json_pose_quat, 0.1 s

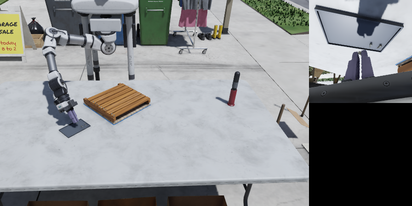R 780 -145 813, 38 42 -82, -89 41 -20, 6. Base. Camera 2018 202 1727, -84 6 -54, 6 100 2
{"arm": {"position": [0.780, -0.145, 0.813], "rotation": [0.288, -0.540, 0.788, 0.069], "gripper": 0.006}, "base": [0.000, 0.000, 0.000]}

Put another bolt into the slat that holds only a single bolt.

{"arm": {"position": [0.759, -0.140, 0.824], "rotation": [0.292, -0.677, 0.674, 0.040], "gripper": 0.000}}
